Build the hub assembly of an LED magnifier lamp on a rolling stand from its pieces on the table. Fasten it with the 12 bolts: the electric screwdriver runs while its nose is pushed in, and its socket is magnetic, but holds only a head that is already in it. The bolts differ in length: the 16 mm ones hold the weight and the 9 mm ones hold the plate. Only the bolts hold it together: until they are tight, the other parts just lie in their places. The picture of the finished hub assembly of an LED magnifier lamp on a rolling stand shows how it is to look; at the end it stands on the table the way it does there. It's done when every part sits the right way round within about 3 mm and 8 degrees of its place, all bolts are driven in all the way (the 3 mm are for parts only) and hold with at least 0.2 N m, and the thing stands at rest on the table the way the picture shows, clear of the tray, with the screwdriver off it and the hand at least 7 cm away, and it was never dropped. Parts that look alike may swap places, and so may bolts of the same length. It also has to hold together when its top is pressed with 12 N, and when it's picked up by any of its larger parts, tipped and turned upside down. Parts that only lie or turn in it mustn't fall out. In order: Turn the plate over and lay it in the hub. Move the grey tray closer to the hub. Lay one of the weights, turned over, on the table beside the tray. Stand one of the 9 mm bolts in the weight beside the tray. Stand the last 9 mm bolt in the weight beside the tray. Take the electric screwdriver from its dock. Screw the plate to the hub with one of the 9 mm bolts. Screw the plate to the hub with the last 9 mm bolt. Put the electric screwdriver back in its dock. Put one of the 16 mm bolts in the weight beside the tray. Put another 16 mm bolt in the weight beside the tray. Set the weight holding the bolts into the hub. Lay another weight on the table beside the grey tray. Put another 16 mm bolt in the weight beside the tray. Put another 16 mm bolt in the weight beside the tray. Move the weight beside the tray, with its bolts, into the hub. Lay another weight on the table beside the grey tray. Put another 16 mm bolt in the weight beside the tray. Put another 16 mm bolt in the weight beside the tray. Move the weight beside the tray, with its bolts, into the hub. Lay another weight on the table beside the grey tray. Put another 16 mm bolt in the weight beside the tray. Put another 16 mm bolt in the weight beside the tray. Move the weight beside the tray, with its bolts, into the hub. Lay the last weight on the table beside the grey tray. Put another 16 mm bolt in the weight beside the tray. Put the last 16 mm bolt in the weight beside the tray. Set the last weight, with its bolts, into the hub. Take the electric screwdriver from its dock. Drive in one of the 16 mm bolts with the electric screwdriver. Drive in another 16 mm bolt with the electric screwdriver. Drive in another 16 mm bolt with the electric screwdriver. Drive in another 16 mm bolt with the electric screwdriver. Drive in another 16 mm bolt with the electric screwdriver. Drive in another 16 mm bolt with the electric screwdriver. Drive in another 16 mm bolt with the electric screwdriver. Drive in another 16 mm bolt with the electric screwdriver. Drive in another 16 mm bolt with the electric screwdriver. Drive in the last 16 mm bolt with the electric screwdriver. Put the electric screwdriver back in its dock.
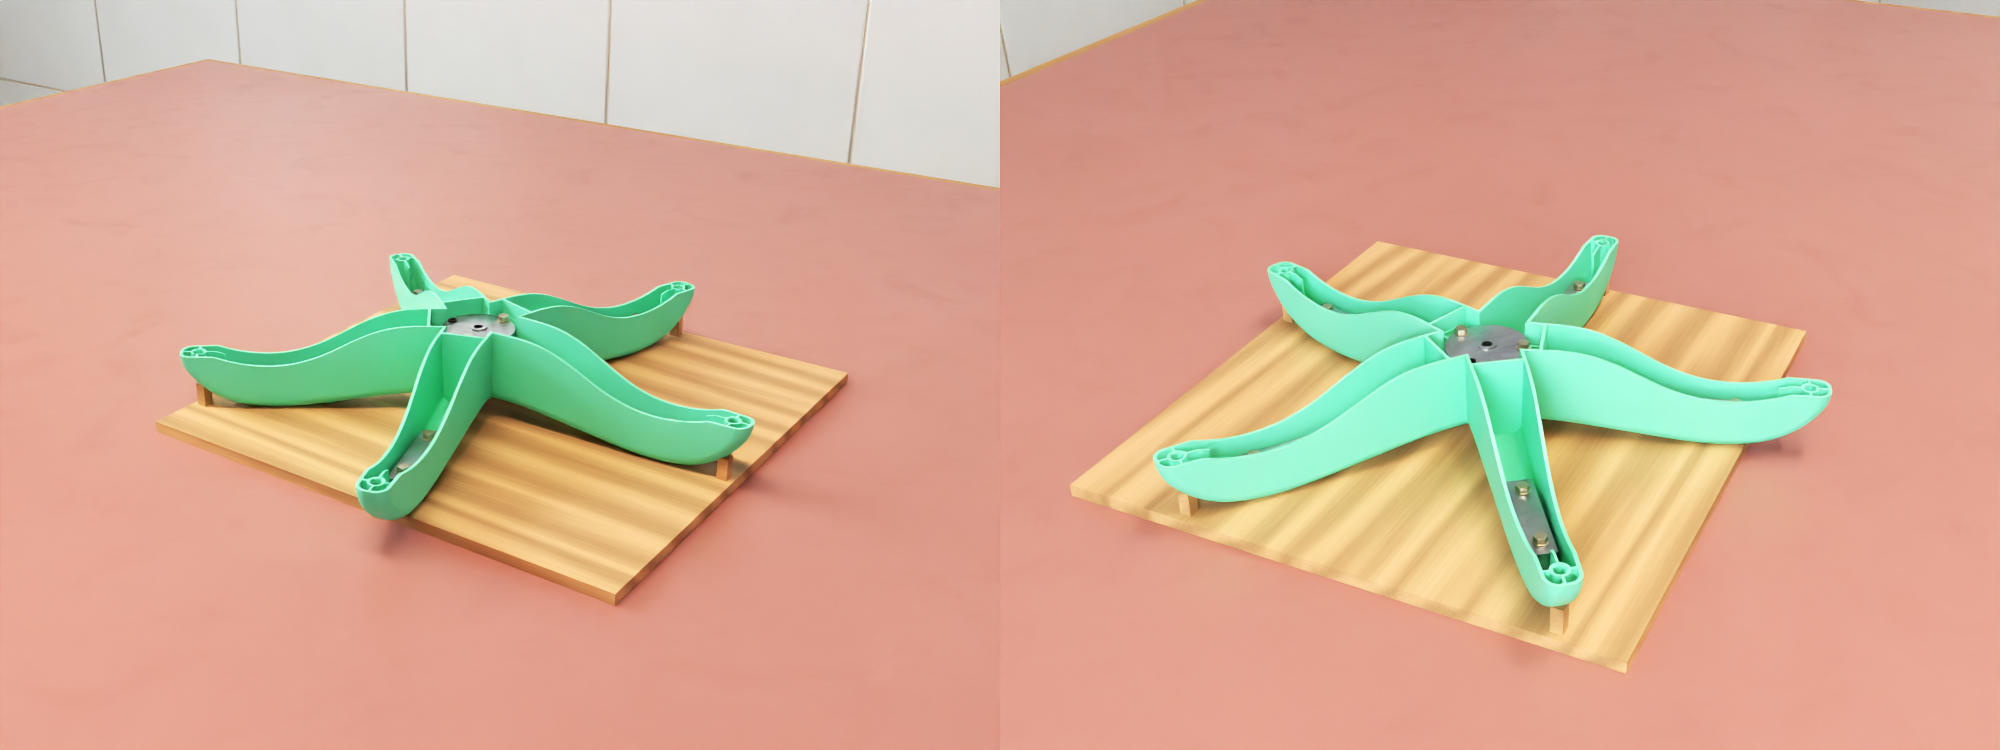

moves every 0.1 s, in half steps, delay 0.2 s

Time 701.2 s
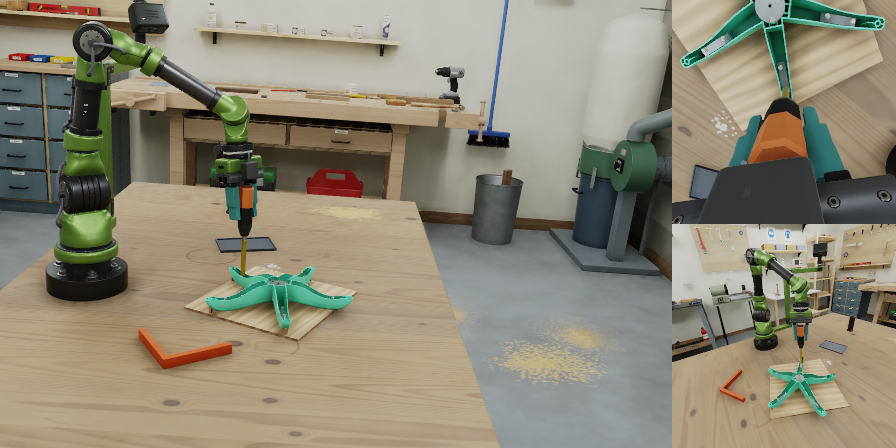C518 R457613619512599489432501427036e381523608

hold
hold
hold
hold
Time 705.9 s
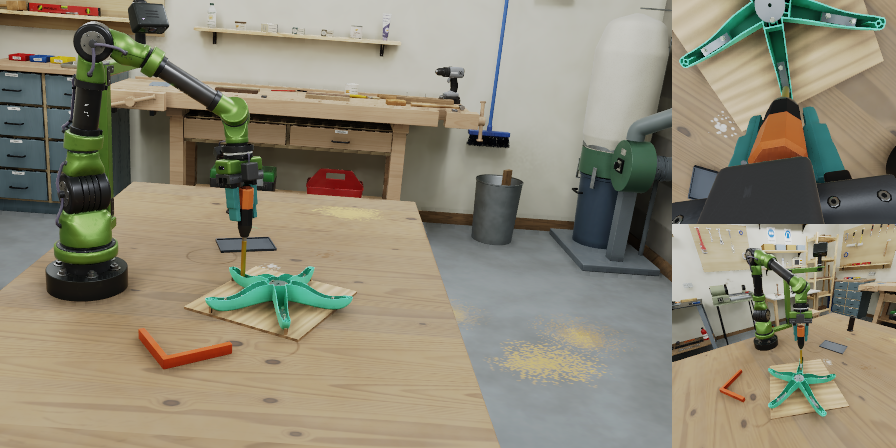C518 R457613619512599489432501427036e382523607

hold
hold
hold
hold
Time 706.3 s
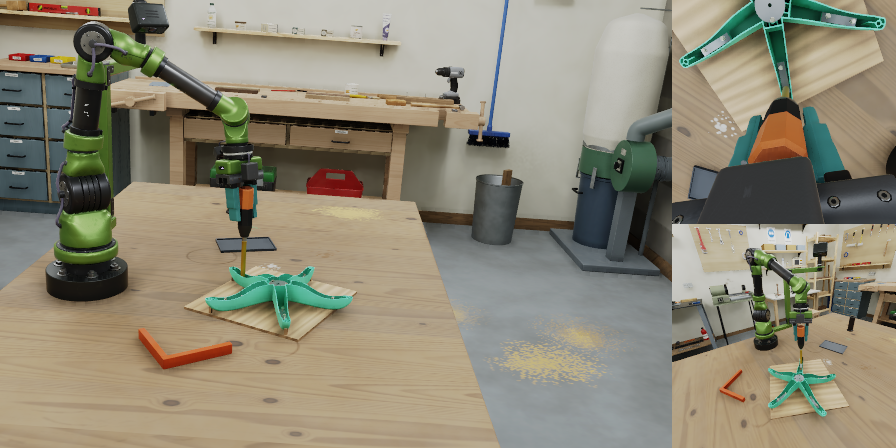C518 R457613619512599489432501427036e382523607

hold
hold
hold
hold
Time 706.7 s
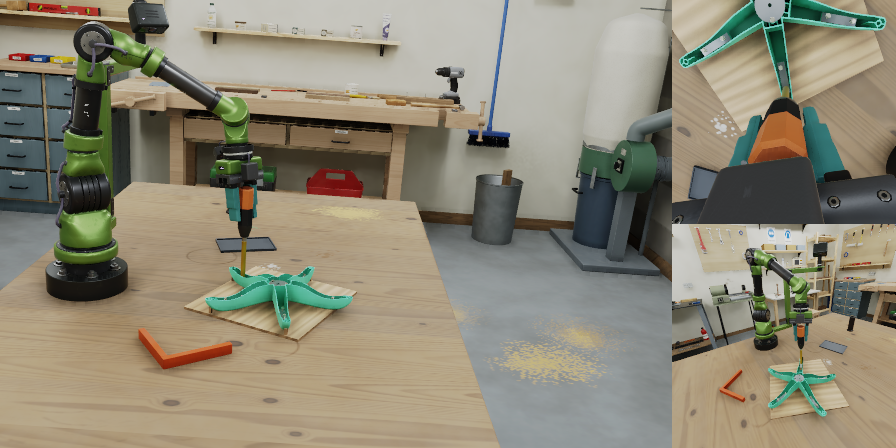C518 R457613619512599489432501427036e382523607

hold
hold
hold
hold
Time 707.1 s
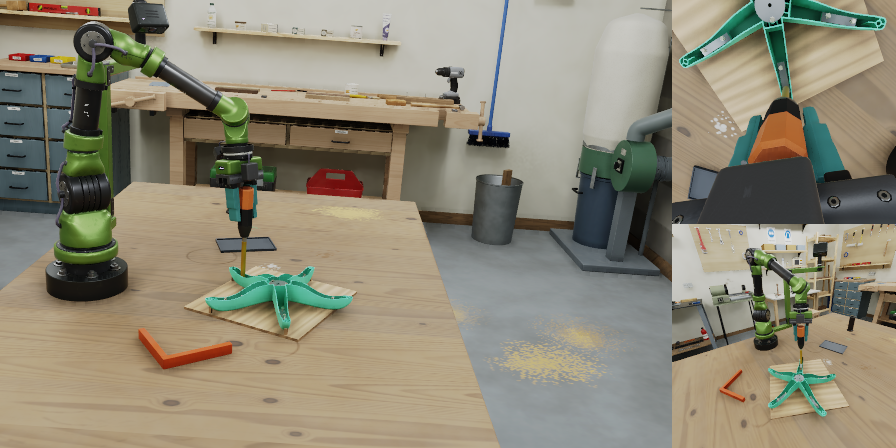C518 R457613619512599489432501427036e382523607

hold
hold
hold
hold
